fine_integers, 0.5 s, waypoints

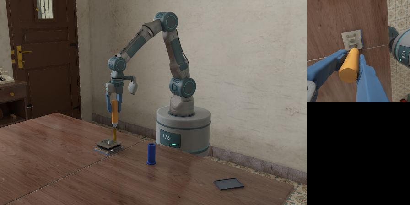R 455 -157 987, 0 -1 -100, -85 53 -1, 32. Base. Camera 1752 979 1505, -79 -55 -27, -57 82 1
45463,-15707,98727,15288,-27410,123,3215,0,0,0

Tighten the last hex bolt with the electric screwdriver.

45320,-15686,98489,15289,-27414,154,0,2,-5,0
